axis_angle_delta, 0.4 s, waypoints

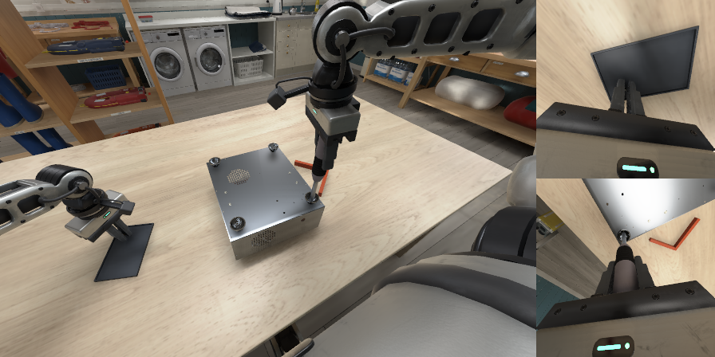R 332 -280 253, -3 -13 -99, 95 -30 1, 31. L 524 191 22, 0 -1 -100, -70 72 -1, 6. Base. Head -27 45. Camera 112 -37 500, 63 -33 -71, -46 -89 0

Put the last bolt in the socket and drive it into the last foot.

right position: 0.1 -0.1 -0.4; rotation: 0.87 0.30 -0.39 0.4; gripper: 0.1
left position: -0.3 -0.7 -0.8; rotation: 0.52 0.83 0.17 0.1; gripper: 2.2
base: 0.0 0.0 0.0
